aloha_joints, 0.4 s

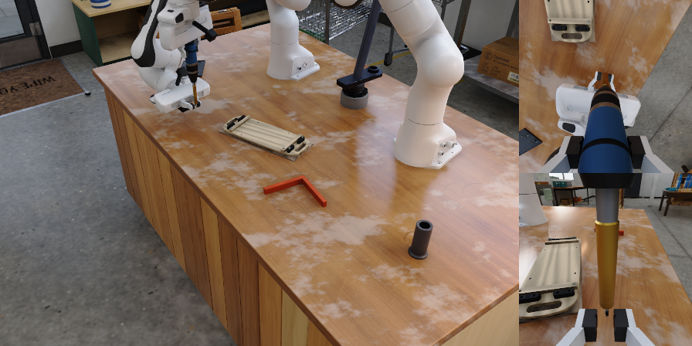R joints -2 41 2 115 76 86 24, 564 -172 96, -17 97 -14, 98 18 0, 14. L joints 37 36 14 73 -9 74 -17, 562 -163 290, -1 3 -100, 93 37 1, 37. Camera 1173 1180 917, -43 -67 -60, -84 55 -2
[0.643, 0.635, 0.237, 1.266, -0.155, 1.284, -0.301, 0.46, -0.043, 0.708, 0.027, 2.007, 1.322, 1.509, 0.421, 0.17]

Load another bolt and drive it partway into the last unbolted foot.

[0.632, 0.561, 0.242, 1.364, -0.143, 1.260, -0.282, 0.00, -0.056, 0.687, -0.032, 1.982, 1.207, 1.506, 0.445, 0.12]
